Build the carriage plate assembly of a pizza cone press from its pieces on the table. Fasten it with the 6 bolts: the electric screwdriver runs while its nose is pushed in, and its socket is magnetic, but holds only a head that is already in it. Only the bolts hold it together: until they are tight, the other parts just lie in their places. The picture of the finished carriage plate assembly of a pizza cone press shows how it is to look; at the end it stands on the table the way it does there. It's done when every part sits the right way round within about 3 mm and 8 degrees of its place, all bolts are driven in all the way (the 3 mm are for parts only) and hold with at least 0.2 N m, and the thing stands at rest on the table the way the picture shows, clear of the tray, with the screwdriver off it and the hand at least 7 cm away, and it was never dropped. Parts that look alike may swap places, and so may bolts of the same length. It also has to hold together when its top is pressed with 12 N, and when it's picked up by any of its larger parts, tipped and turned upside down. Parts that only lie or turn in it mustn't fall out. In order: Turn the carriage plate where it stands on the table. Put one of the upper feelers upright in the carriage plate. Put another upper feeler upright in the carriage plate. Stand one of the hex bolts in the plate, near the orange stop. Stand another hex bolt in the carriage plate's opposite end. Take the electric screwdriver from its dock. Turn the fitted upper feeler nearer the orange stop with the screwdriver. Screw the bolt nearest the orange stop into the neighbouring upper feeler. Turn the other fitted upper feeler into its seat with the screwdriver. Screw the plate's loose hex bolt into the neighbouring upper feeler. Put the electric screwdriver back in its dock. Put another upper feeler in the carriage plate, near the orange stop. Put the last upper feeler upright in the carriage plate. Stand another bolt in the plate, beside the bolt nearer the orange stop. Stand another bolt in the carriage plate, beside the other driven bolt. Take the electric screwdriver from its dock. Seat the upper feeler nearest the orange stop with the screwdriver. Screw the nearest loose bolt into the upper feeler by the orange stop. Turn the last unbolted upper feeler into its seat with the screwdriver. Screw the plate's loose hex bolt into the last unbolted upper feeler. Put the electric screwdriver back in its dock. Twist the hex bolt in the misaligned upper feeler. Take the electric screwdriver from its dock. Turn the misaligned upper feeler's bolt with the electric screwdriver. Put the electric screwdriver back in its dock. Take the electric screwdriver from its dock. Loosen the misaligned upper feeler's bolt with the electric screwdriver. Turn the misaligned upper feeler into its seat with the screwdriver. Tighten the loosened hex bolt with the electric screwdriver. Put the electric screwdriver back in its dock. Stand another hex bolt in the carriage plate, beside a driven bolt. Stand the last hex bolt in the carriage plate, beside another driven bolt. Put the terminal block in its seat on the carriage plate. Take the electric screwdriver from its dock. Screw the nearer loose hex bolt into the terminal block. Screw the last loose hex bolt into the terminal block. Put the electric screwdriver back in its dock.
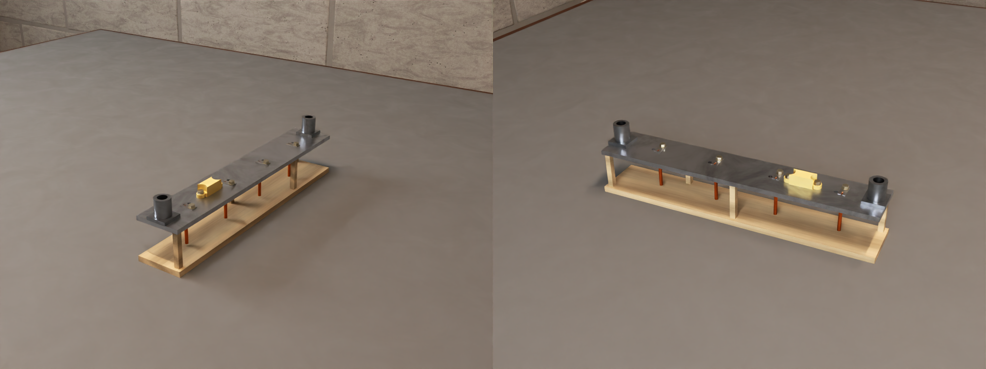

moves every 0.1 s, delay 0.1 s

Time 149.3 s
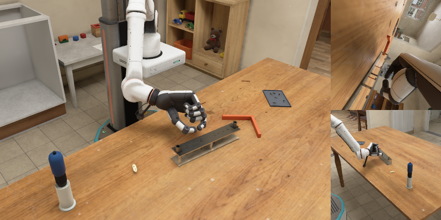C534 R532660459550531419585499553000t525553653i526579655m509562597r487557587l471556578e473557556

Rt500498501
Rr500500503l500500502
hold
hold
hold
Rl500500501
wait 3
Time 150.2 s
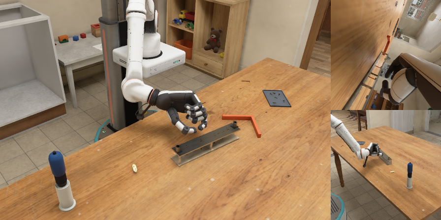C534 R532660459551531419585499553000t525551655i525583656m509562605r486557594l470556585e473557556

R500499501
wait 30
R500496501
R501492502
R506491507500497502500
R512494513499492505500
R515497516498489508500
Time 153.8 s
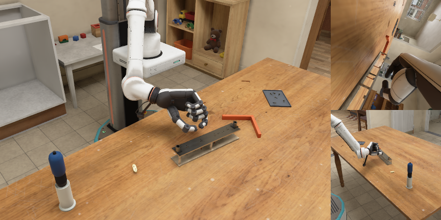C534 R534658460552531420584500554000t525551655i525583656m509562605r486557594l470556585e474556557

R515499516498487511500
R516498516497486512500
R516499516497486512500
R516499516497486511500
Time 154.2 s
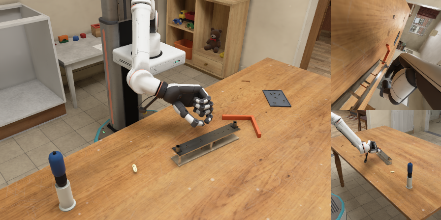C534 R541658468561537429571514569000t525551655i525583656m509562605r486557594l470556585e477552560

R516500516496486511500
R515501517496486512500
R514500517496486512500
R514499516495486512500
